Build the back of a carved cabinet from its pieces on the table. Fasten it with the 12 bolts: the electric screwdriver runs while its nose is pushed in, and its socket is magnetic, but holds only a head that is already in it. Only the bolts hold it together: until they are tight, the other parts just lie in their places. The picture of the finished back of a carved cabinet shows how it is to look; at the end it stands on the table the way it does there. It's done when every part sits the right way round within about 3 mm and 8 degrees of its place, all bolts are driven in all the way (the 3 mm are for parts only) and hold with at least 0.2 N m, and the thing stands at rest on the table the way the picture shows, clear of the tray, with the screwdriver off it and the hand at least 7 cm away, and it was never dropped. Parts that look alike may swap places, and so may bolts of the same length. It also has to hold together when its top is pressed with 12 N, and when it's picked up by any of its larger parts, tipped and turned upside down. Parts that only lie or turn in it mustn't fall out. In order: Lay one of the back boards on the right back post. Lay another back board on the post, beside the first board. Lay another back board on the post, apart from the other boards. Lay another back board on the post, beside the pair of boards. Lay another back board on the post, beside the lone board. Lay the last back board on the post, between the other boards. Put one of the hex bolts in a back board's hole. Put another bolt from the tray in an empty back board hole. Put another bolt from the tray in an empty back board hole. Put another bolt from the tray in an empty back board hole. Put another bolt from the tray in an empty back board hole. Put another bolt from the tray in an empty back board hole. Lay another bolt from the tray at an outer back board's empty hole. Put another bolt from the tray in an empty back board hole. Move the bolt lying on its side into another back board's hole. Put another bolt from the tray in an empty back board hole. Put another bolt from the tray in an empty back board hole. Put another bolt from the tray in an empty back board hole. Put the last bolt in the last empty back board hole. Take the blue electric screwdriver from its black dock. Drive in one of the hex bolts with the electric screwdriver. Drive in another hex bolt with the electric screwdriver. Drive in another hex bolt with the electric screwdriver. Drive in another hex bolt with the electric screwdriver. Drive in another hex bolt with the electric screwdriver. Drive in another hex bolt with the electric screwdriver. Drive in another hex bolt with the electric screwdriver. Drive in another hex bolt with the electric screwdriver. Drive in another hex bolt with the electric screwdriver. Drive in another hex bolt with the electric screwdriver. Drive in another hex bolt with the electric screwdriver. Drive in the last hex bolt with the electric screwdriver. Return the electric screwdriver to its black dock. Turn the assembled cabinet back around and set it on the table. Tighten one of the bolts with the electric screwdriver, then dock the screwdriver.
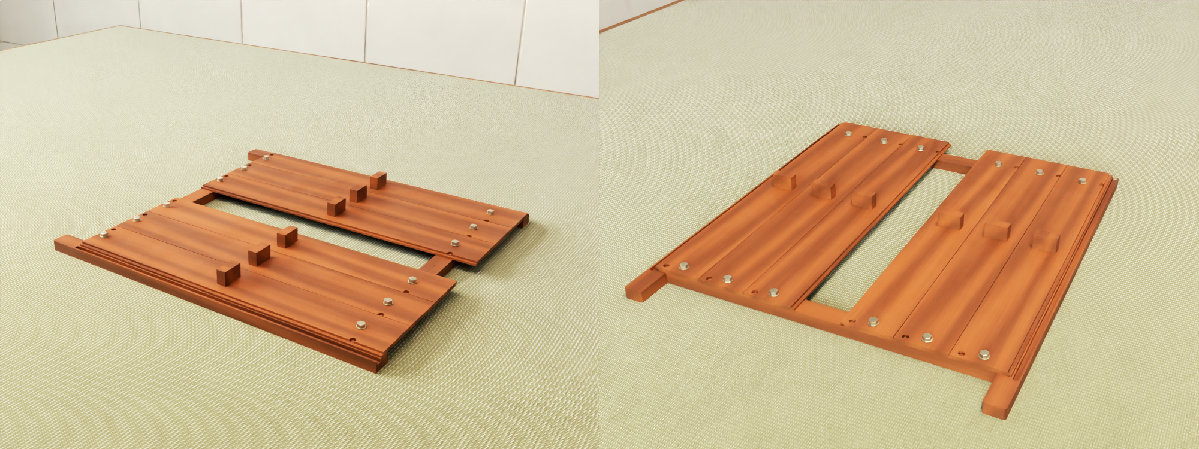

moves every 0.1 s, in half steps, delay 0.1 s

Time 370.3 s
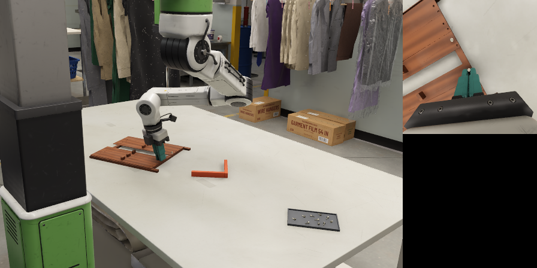C519 R469657640519597518572499431006e538582618

hold
hold
hold
hold
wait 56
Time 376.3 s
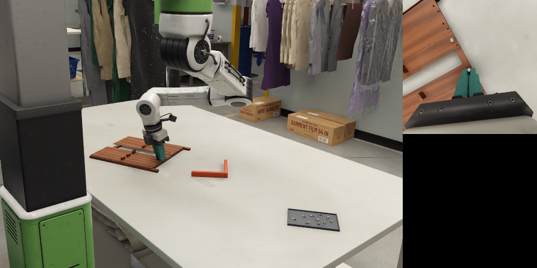C519 R469657640519597518572499431006e538582618

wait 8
R500500500500500500514
R500500500500500500504
hold
hold
hold
hold
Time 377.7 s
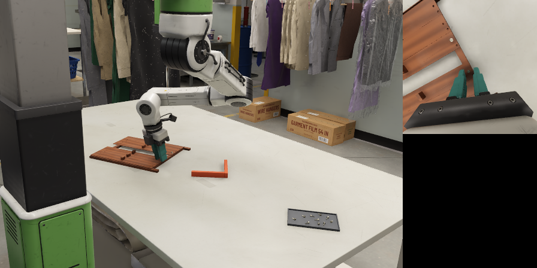C519 R469657640519597518572499431018e538582618

hold
R501494498
R504486497
R509476496500504500500
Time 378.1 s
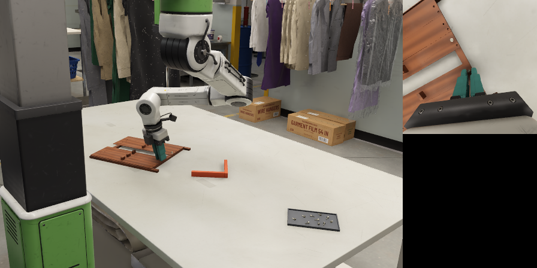C519 R469655639519597518572499431010e539582618

R517468489499508502500
R533464475498516504500
R553468462495524504500
R571476449495532504500
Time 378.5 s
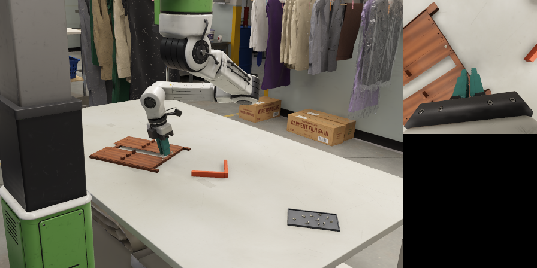C519 R476648634518597515564499423010e547580614

R581484440495538506500
R584490438496540507500
R585494436496540507500e578492401
R585494436496540507500
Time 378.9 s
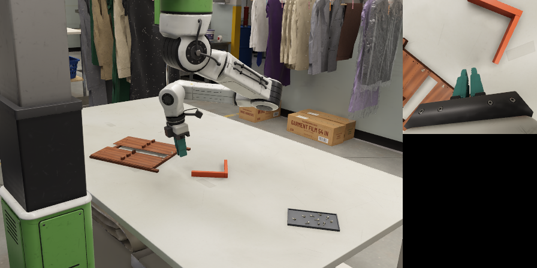C519 R494646621516598507539500408010e564580594

R584494438496540507500
R584496438496540507500
R585496436498540508500
R585498436498540508500
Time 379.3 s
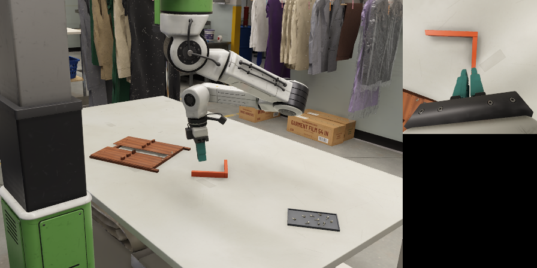C519 R513645607511599501510500400010e577575566

R584500438498540508500
R582500441500538509500
R582500441500538509500
R583500440501538507500
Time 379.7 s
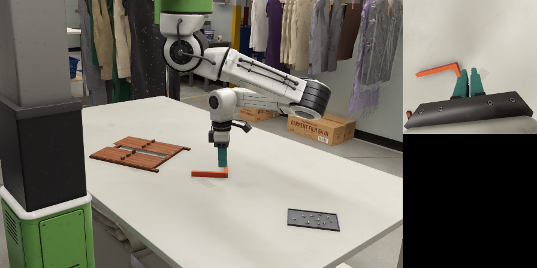C519 R530645594504600498480499402010e581567534

R582500437503538508500e479452367
R584498438503540508500
R586496439503540506500
R585498436505540507500
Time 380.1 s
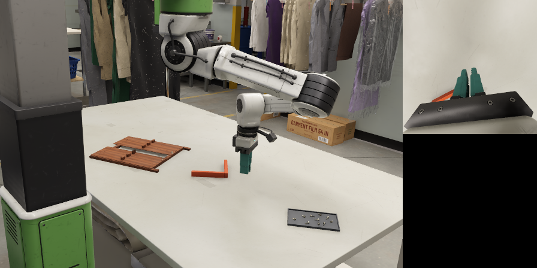C519 R549645581498600500453499412010e574558507

R584500433505540507500
R584500433505540507500
R584500433506540505500
R585500436506540505500
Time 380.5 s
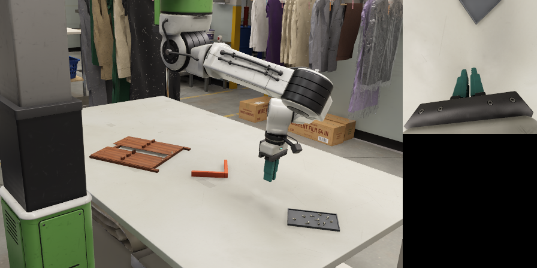C519 R567645567494600506428499430010e562553488

R584500438506540505500
R583504440506538505500
R582508441507536504500
R572514447505534503500
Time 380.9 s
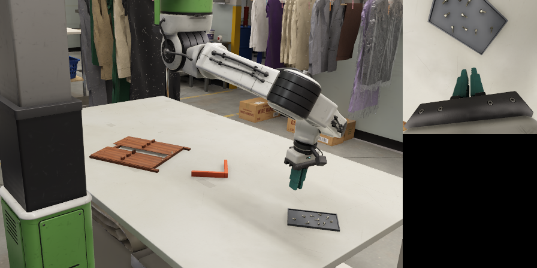C519 R585645554492599513411499454010e554553480

R557514455504528500500
R539512468504520500500
R524508481502512501500
R511504492
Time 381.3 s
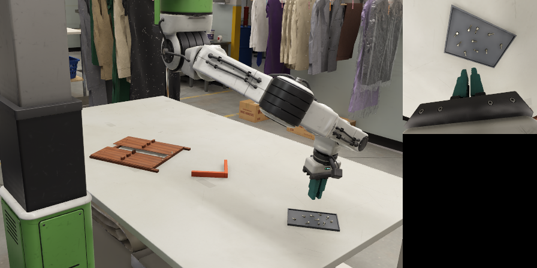C519 R594648547493598517405499468010e551556478

hold
R500500500501500498500
hold
hold
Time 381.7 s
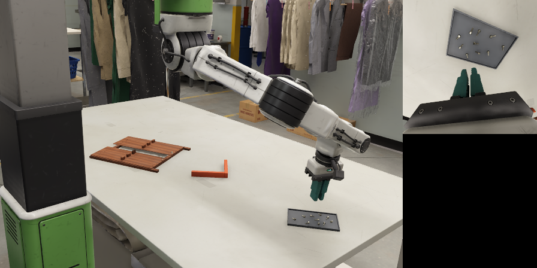C519 R595648546494598517405499469010e551556478

hold
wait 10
R501502498504500502500
R502504496510500503500
R503508495521500507500
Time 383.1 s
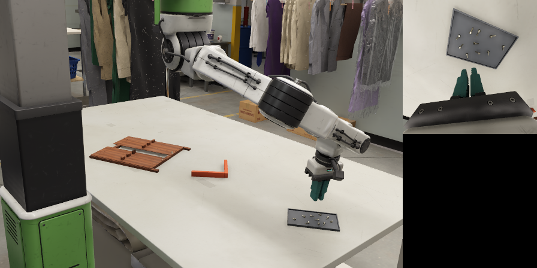C519 R595649546493598519405499469010e549558477

R502510492531502509500
R503514490539502511500
R503514490545502514500
R504514488546502515500
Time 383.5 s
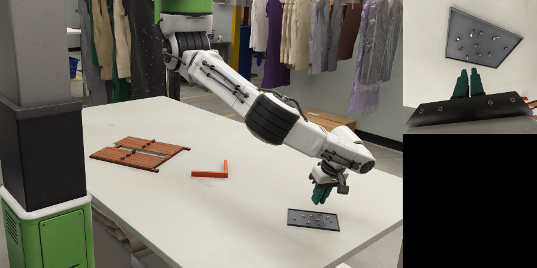C519 R596651544486590542405499470010e539571475

R504514488543500513500
R503514490537500510500
R502512492529502509500
R503510495518502505500
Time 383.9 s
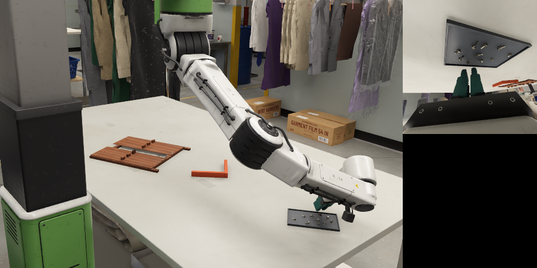C519 R596654542479571567405500470010e535584479

R502508496508500502500
R500506500
R500504500
R500506500
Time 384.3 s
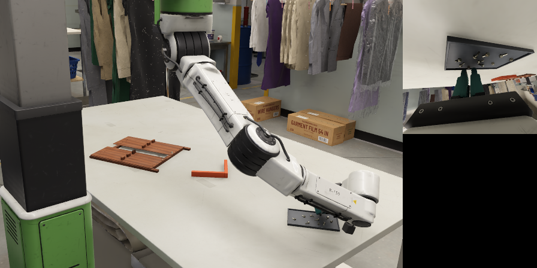C519 R597656541478567571405500470010e535586481

R500506500
R500504500
R500504500
hold
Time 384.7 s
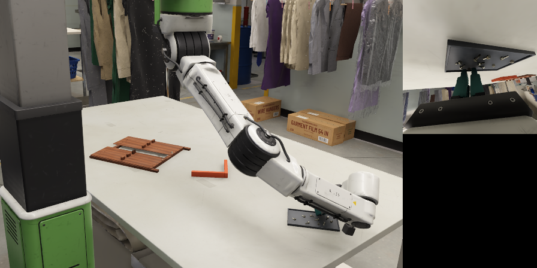C519 R597657541478567571404500470010e535586481

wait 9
R499500502500500500490
hold
hold
hold
hold
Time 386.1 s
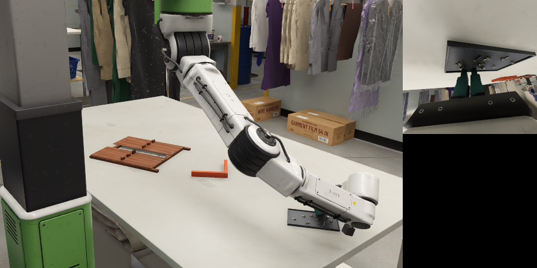C519 R597657542478567571405500470008e535586481

hold
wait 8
R500498500
R500494500
R500484500
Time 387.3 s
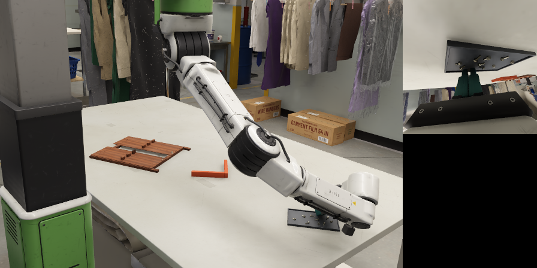C519 R597657542478567571405500470006e535586481

R497474501494500499500
R493468505485496494500
R486468513473492491500
R476470524462488487500e513436475
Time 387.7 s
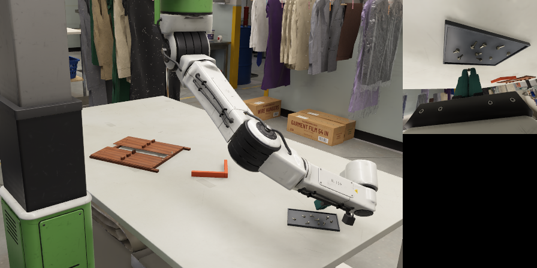C519 R595651543479575562405500468006e535579477

R462474539453482482500
R449478550452476480500
R441482557459470479500
R436486563465468480500
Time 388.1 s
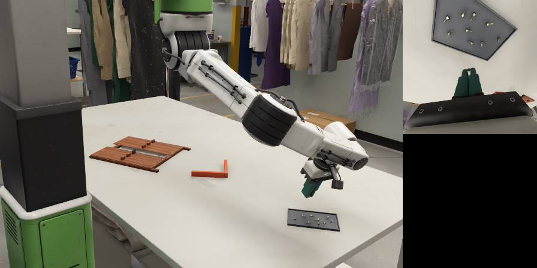C519 R587646551483593534411500455006e542565475

R434488571471466483500e576456549
R431490577476466485500
R431494577481464485500
R431494577483464485500
